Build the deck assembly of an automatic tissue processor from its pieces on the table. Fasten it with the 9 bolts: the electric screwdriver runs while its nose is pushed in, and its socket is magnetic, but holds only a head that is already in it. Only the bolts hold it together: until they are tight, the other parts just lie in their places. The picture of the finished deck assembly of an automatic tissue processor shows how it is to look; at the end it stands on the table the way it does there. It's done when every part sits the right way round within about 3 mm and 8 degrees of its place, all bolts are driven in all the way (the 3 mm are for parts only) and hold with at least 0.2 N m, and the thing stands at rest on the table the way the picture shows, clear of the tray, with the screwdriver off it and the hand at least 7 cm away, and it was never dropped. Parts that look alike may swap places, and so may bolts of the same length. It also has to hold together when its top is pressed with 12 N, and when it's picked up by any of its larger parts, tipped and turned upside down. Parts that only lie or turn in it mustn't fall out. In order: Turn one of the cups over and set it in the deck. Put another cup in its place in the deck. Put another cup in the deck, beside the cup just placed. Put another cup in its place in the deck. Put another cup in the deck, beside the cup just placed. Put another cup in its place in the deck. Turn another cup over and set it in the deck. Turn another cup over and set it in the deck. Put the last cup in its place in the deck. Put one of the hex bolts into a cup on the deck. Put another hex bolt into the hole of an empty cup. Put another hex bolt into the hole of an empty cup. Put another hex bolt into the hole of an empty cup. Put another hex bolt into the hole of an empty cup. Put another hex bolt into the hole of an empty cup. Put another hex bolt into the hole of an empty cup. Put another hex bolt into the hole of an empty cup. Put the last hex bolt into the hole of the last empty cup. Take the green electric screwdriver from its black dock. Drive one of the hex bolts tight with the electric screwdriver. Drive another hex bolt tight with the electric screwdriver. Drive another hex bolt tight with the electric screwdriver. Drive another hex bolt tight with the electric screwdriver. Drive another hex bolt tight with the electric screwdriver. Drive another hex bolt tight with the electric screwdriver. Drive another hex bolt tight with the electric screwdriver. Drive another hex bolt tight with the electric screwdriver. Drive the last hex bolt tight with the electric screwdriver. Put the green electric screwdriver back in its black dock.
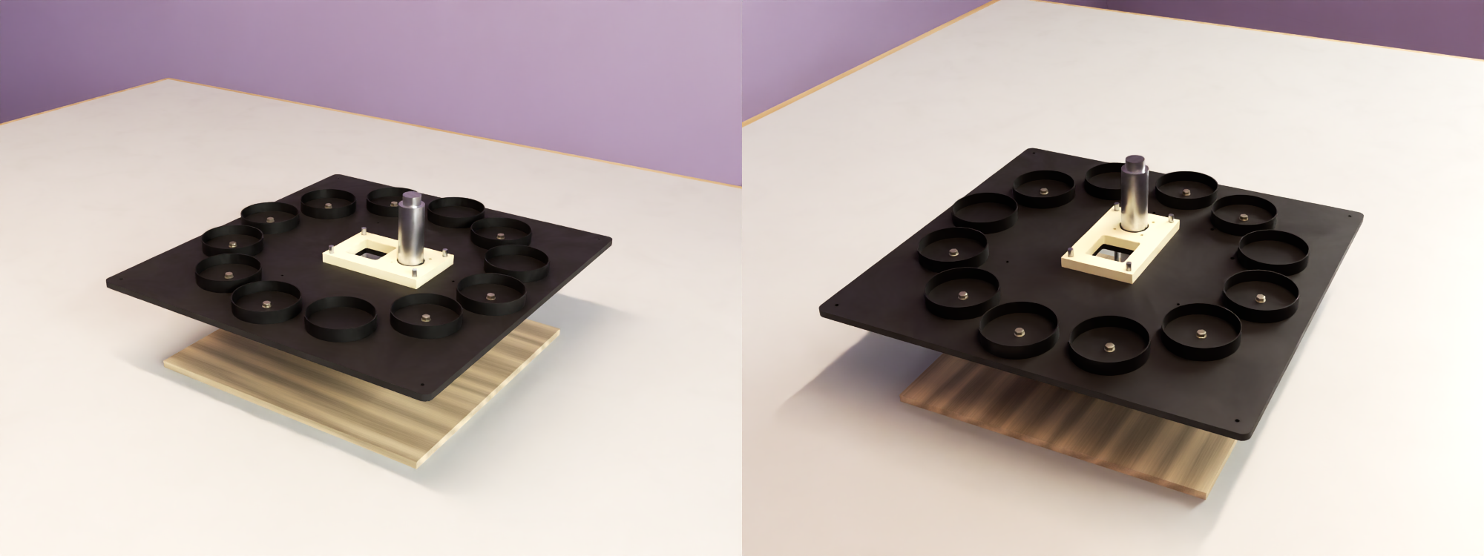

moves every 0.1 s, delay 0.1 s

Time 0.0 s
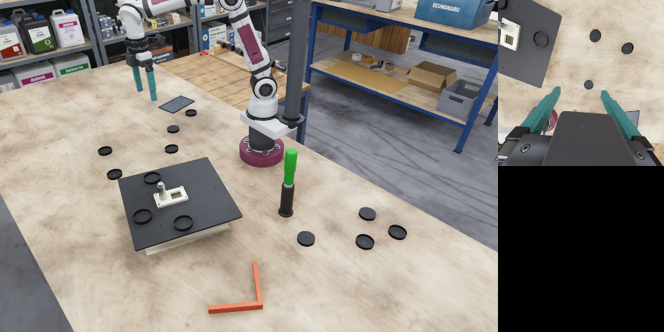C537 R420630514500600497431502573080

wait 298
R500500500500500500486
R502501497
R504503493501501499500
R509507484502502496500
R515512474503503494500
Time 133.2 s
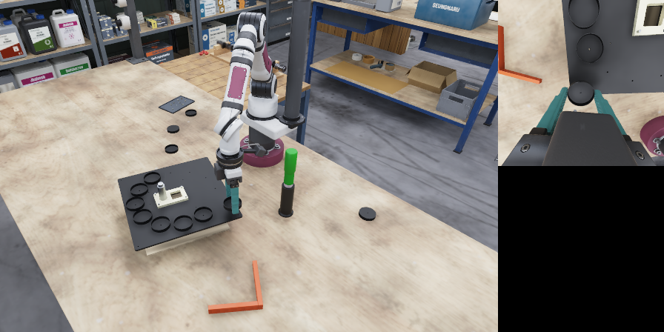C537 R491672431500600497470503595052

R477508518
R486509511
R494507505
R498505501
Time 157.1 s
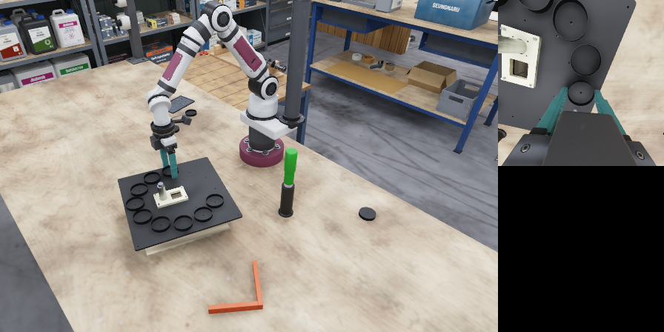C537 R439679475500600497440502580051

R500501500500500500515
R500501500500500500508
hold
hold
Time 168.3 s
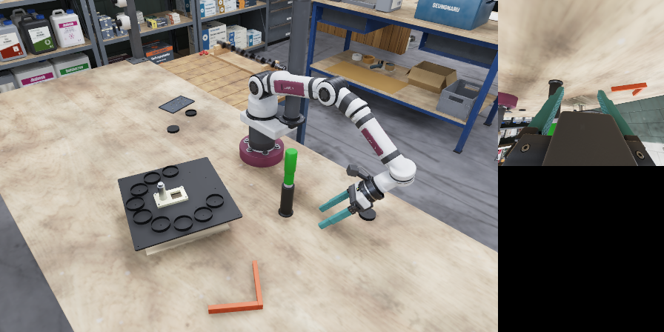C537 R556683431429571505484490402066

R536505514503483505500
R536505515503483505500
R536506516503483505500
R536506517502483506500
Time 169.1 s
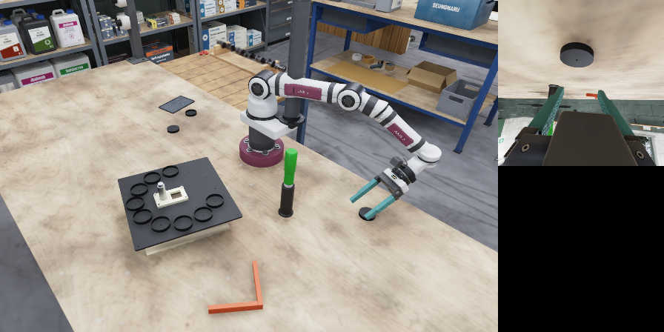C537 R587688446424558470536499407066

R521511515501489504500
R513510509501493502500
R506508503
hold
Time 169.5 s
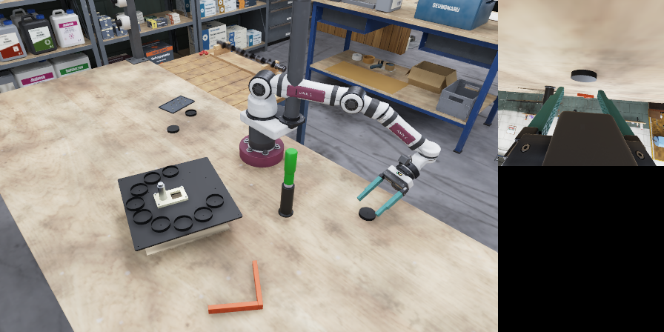C537 R594692451426555460549503413066

R500502500
hold
hold
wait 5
R500501500500500500495
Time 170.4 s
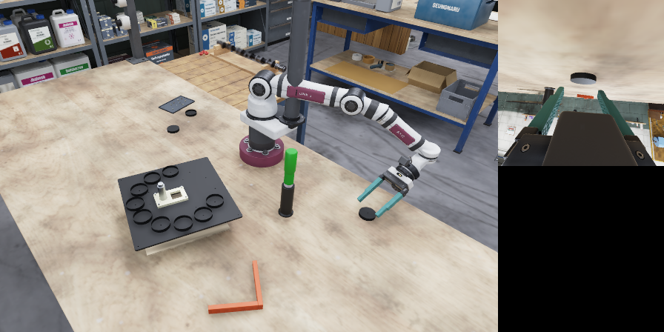C537 R595693451426555460549503413066

R500504499
R501508499
R501512499499499500500
R501512499
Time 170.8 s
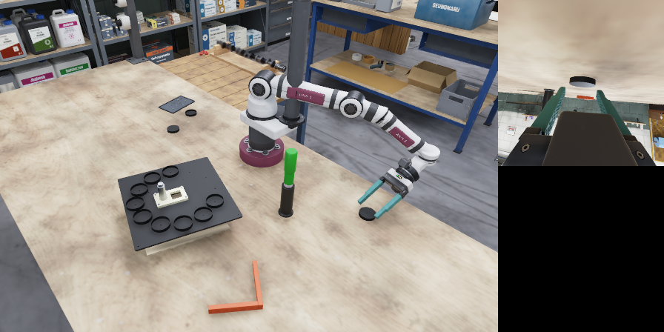C537 R595695451426555460549503413061

R501509499
R500506499500500500495
R500503500
R501500500500500500495
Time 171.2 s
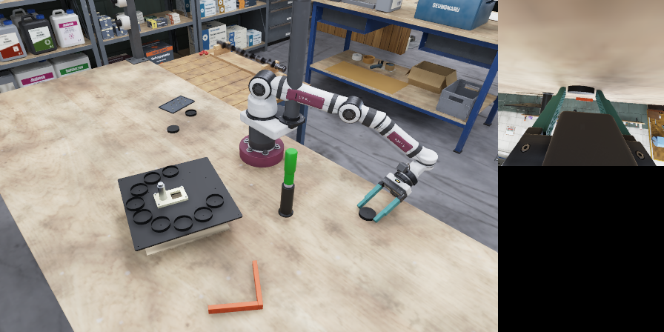C537 R595699451427554459550502413057

R501500500500500500495
R500500500500500499495
hold
hold
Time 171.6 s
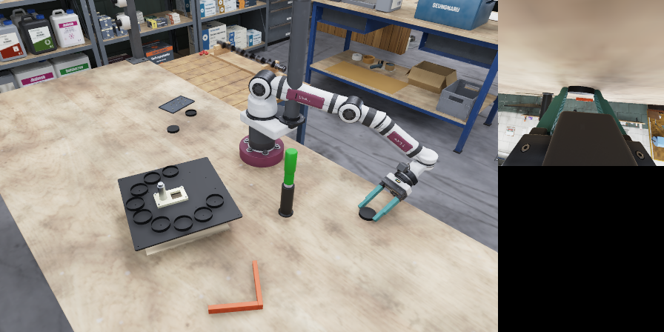C537 R595699451427555459550502413052

R500500500500500500495
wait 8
R500499500
R500497500
R499493500501500500500
R498490499501500499500
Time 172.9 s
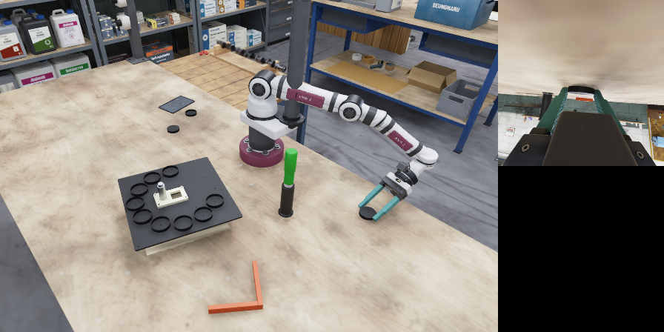C537 R595698451427555459550502413051

R497488497502500497500
R494488496503500495500
R491491494504500492500
R488494492506501489500
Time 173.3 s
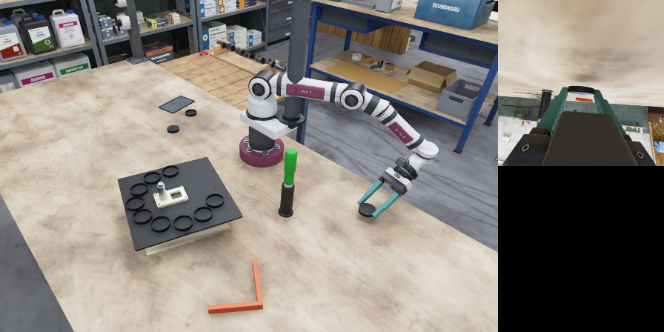C537 R593693449431560461550502414051

R485496490508501487500
R483497489508501486500
R483498488508501485500
R483498488509501484500
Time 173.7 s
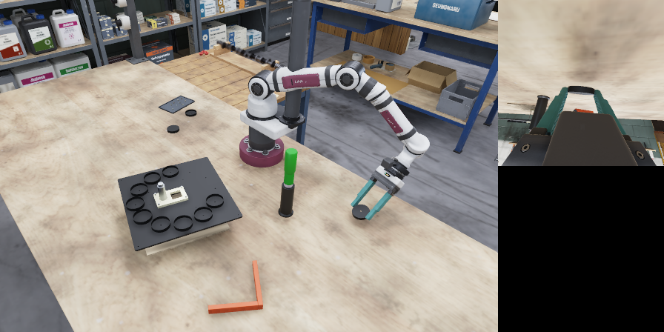C537 R587692445442575468550502413051

R482498487509501484500
R482498487509500484500
R482497487509500484500
R482496487508501484500
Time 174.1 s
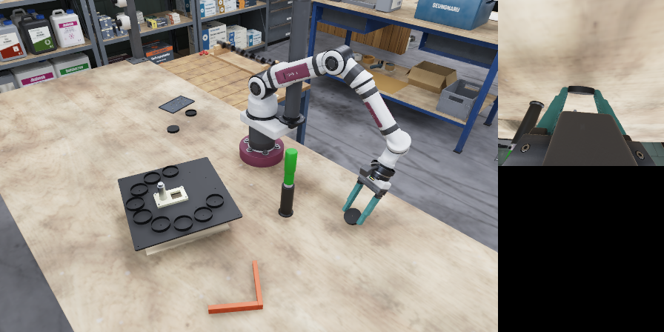C537 R578691439465592482549502413051

R482497487508501484500
R483499487509500485500
R483499488509500485500
R483499488508501484500
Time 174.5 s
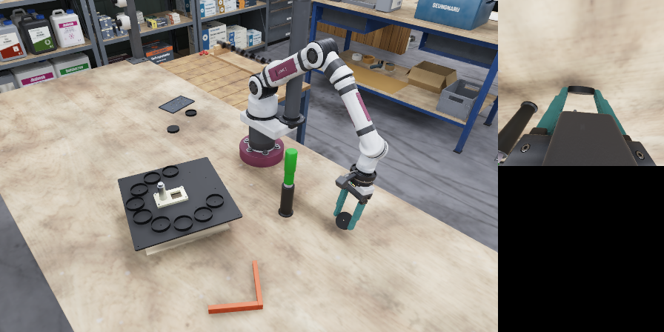C537 R571690433487599495549502413051

R483499488508501484500
R482500488508500485500
R482500488508500485500
R482500487508500484500
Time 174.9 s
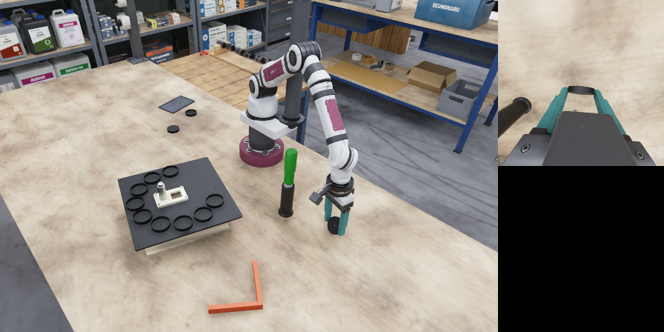C537 R563690428511599507548501412051

R482500488508501484500
R482500488508501484500
R482501487508500484500
R484503488508500485500
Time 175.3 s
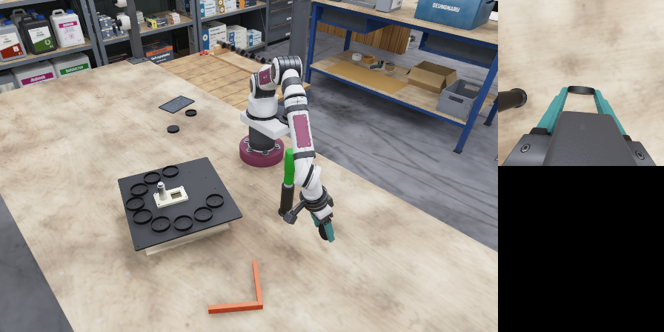C537 R555689422535592520548501412051

R486508491506500487500
R490511493504501490500
R494509496502501495500
R498506498501500498500
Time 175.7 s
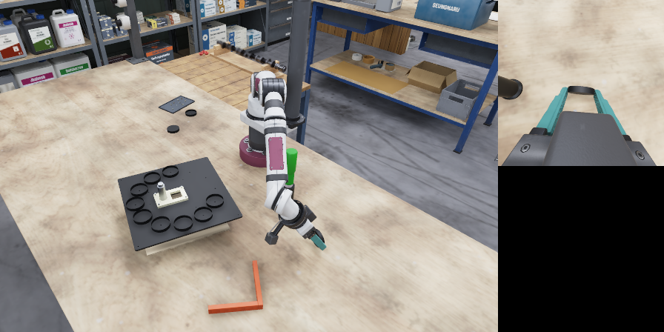C537 R550693418550582527547500412051

hold
hold
hold
hold
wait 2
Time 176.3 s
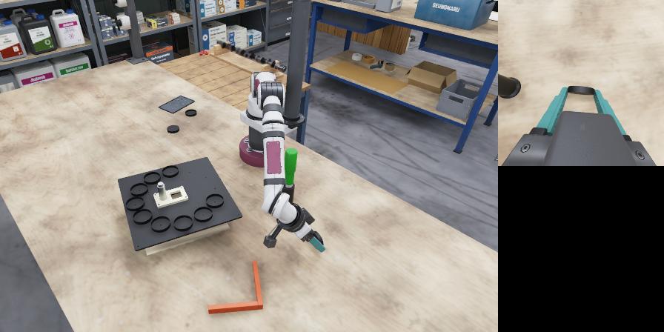C537 R550694418551581528547500412051

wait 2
R500501500
R499502500
R499503500
R500503499
R500503499
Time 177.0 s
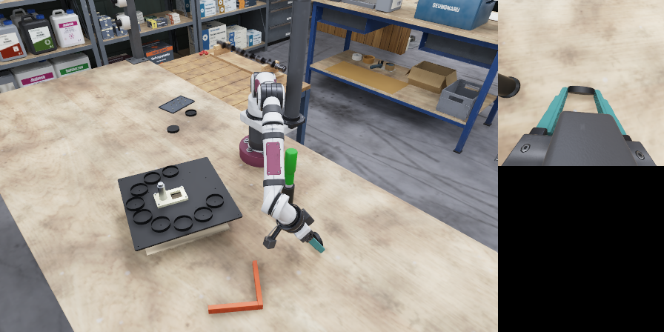C537 R549695418551581528547500412051

R500502500
hold
R500501500501499501515
R500501500501499501513
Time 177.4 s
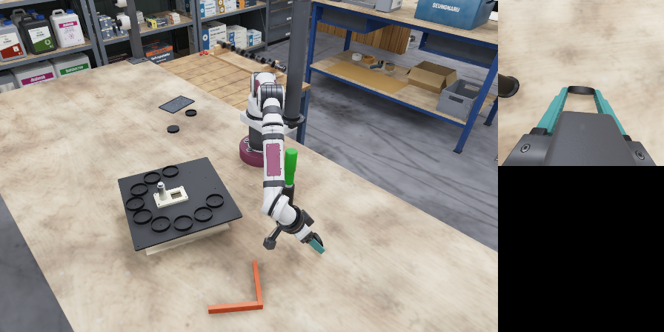C537 R549695418551581528548500412051

R500501500500500500500
hold
hold
R500499500499500502500
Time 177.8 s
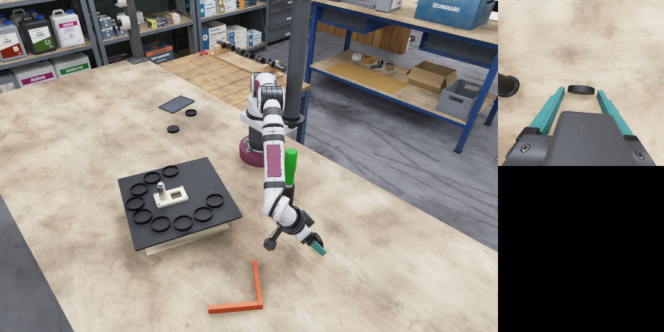C537 R549695418551581529548501412064

R500499500498500505500
R500499500496500509500
R500499500494500512500
R500499500492500515500
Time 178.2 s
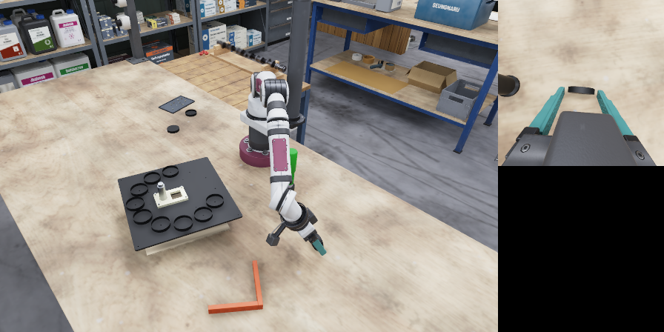C537 R550695418542587525548502412064

R500499500491500516500
R500499500492500517500
R500499500492500517500
R500499500492500517500
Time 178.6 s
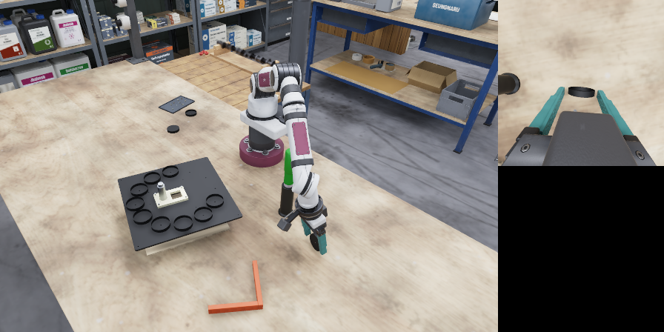C537 R550695418520597513547502412064

R500499500492500517500
R501499500492499517500
R501500501492500517500
R500500500491500517500
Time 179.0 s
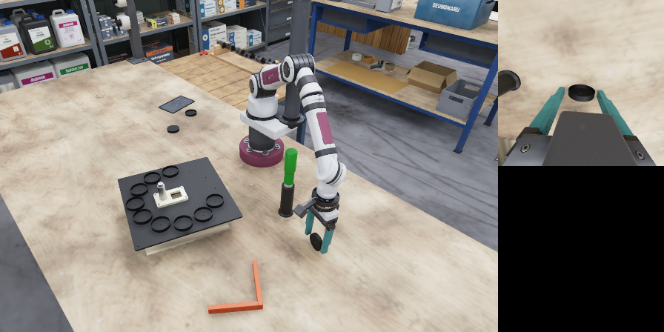C537 R550695418495600500547503412064

R500500500491500517500
R501500500492500517500
R501500501492500517500
R500500501492500517500
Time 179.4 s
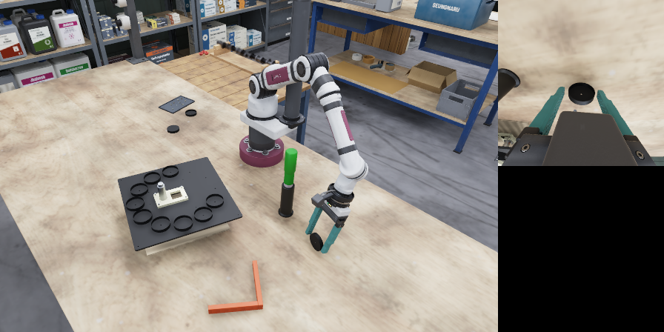C537 R550695418470595488546503411064

R500500500491500516500
R500500500491500517500
R500500500492500517500
R500501500492500517500
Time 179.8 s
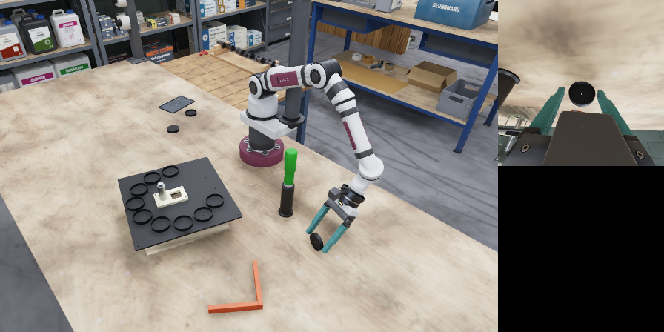C537 R550695419448582476546503411064

R500500500491500517500
R500500500491500517500
R500501500492500516500
R500501500492500515500
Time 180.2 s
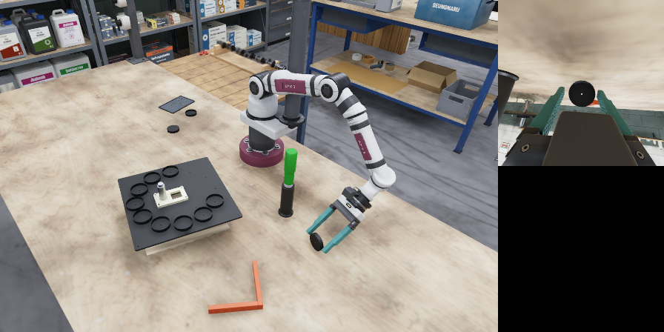C537 R550695419429563467545503411064

R500500500493500514500
R500500500495499510500
R500501500497499505495
R500501500499500502500
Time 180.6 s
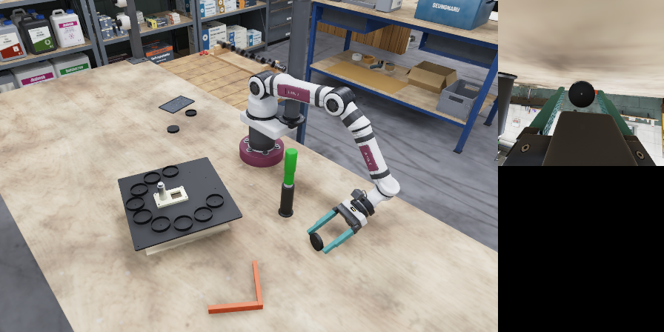C537 R550695419420546461545502411064

hold
R500500500500500500495
hold
R500500500500499500495
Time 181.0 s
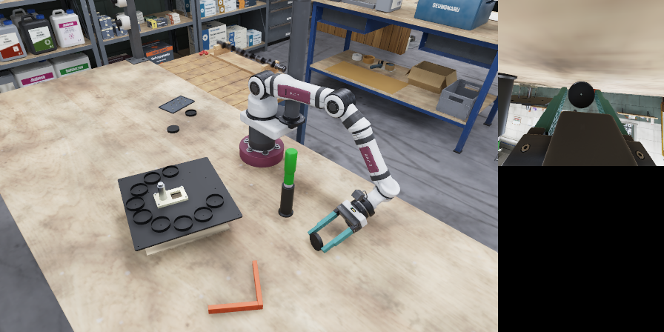C537 R550695419420545461544502410055

hold
R500500500500500501495
R500500500500500501500
hold
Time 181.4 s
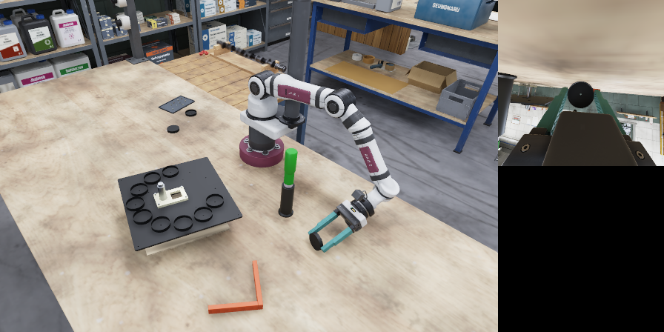C537 R550695419420545461545503411051

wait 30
R500499500
R500498500
R500495500
R500491500
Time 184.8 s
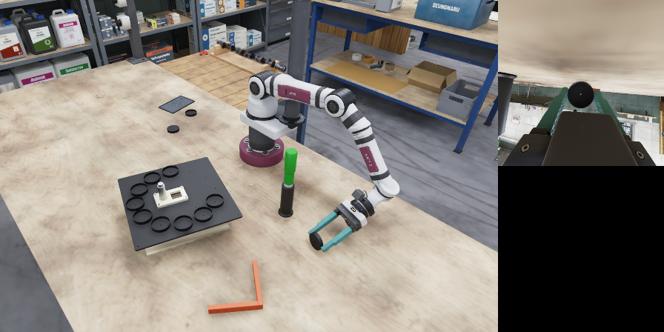C537 R550695419420545461545503411051

R496487501503502499500
R491486503506505498500
R487488504508508497500
R483491505511511496500
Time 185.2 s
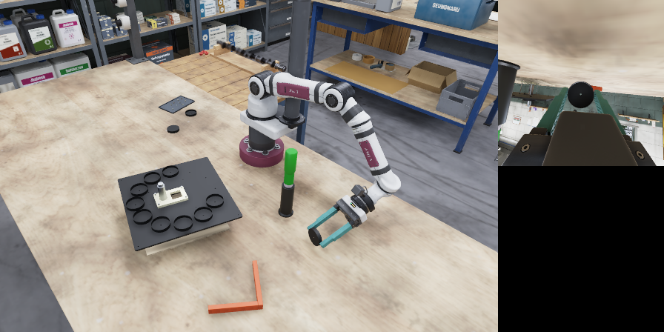C537 R548690419419548465543506410051

R480493505512512494500
R480493505512512493500
R480493507512512493500
R480492508512512492500
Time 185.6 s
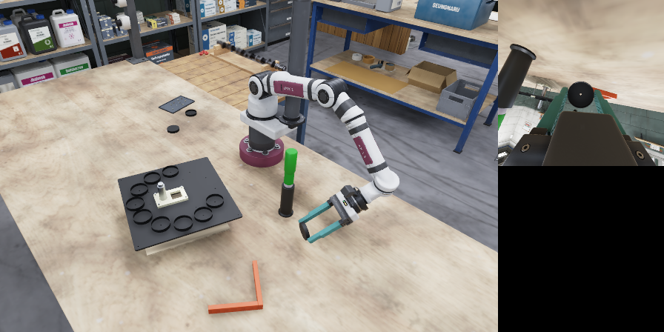C537 R540687421420559488528519406051

R479493509511511490500
R479494508510511489500
R479494508509512489500
R479493508508512489500
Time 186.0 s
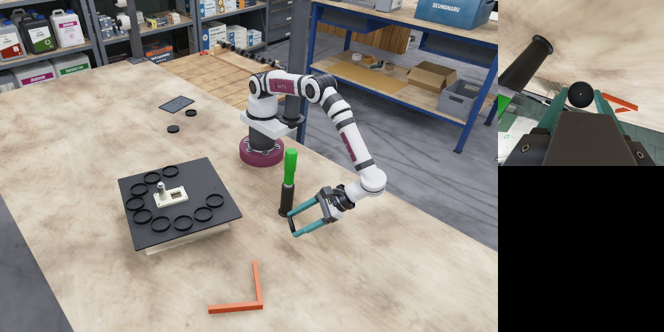C537 R532683424429570511516532406051

R479492509507511488500
R480493510506511487500
R480493509505512487500
R479493509504512487500
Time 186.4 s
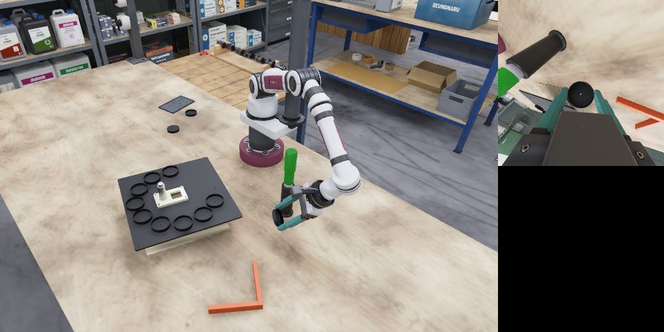C537 R523680428447579530507540408051

R479493511502511486500
R480492511501511486500
R480492511500511486500
R479493512499512486500
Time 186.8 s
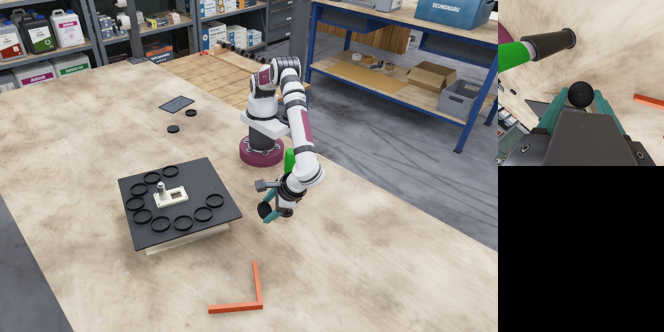C537 R514677432471587540500542409051

R479493512498512487500
R480493512496512487500
R480493512495512488500
R480492512494512489500
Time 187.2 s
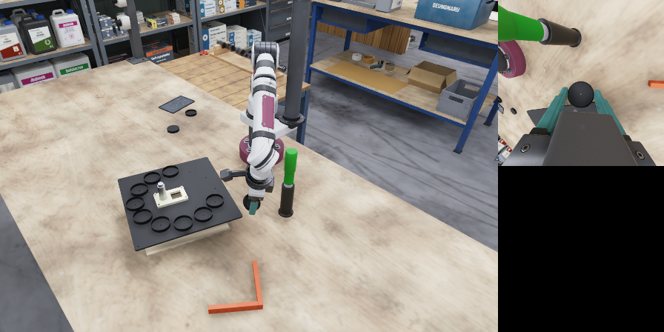C537 R505674437498592539492539408051

R480492513493512489500
R481493513492512490500
R481495514491512492500
R481496514490512493500
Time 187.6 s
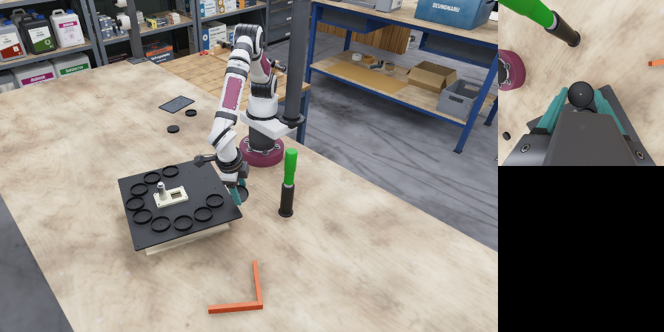C537 R496671443521594527480531407051

R482496514490513493500
R482496514490513494500
R481498514490513496500
R481500514489513497500
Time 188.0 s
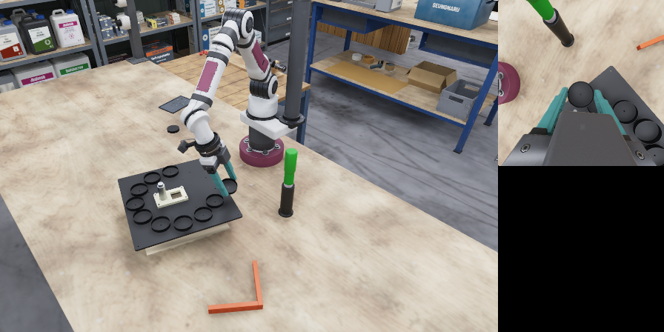C537 R488669449534594506465519408051

R482502514489513498500
R484504514490513499500
R487507511492511500500
R491510508495508501500
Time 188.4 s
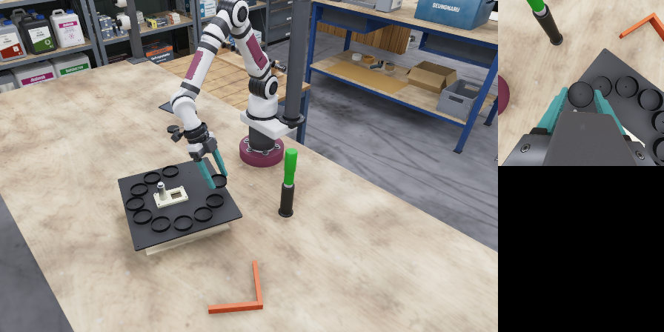C537 R480670455537591483447505415051

R495510505497504501500
R498508502
R500505500
hold
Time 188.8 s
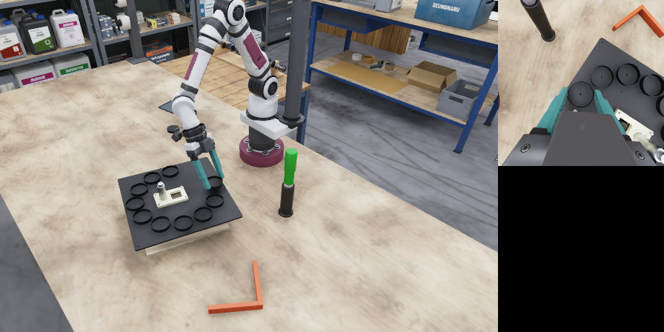C537 R477674457535590475441500419051

hold
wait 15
R500501500
R500502500
R500504500
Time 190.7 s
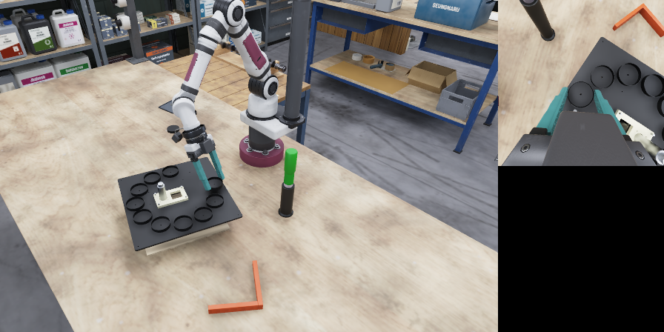C537 R477674457535590475441500419051

R500505500
R500506500
R501506500
R501505500
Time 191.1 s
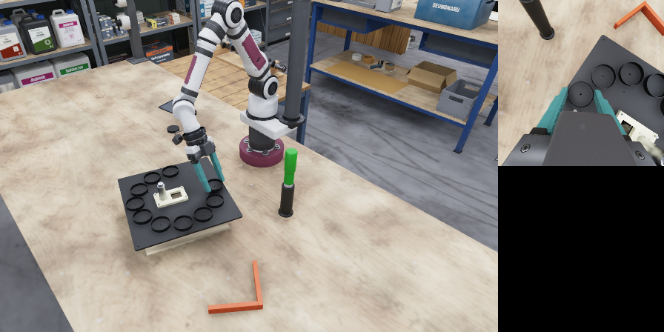C537 R477677457535590475441501419051

R500503500
hold
R500500500500500500514
R500500500500500500508
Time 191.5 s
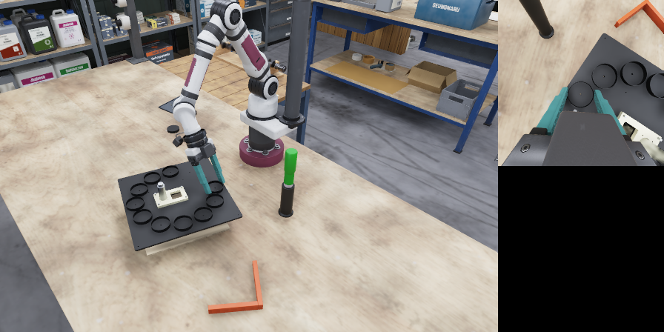C537 R478678457535590475441500419051

hold
hold
hold
hold
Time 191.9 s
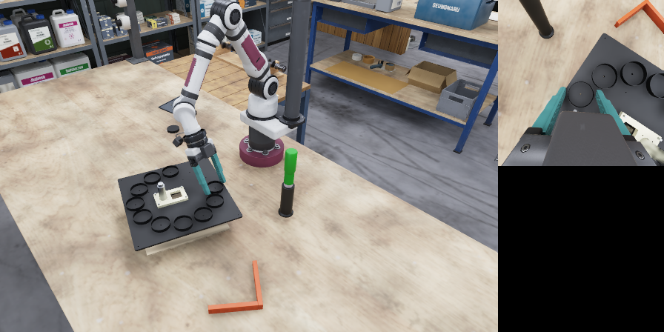C537 R478678457535590475441500419059

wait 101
R500499500
R500498500
R500493501
R498488503501501500507
R495485512504503501500
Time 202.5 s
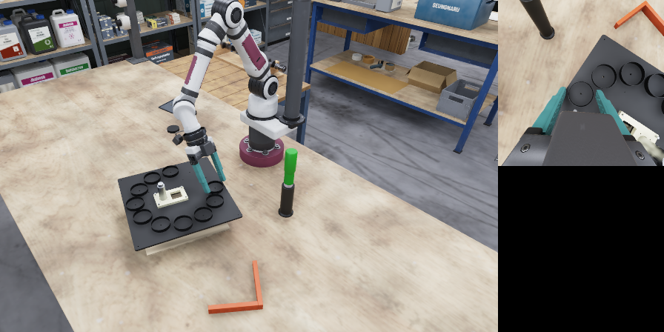C537 R478676457535590475441501419059

R491484522507505503500
R486489532511507504500
R481495540514508505500
R479500544516509506500
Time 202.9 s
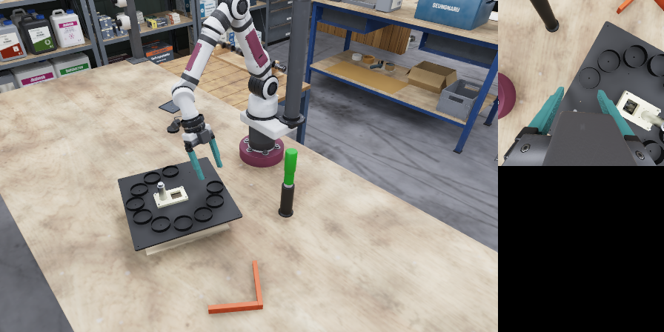C537 R473670468528594483434507425066

R479503545517510506500
R480504546517510506500
R480503546517510506500
R479503546517510506500
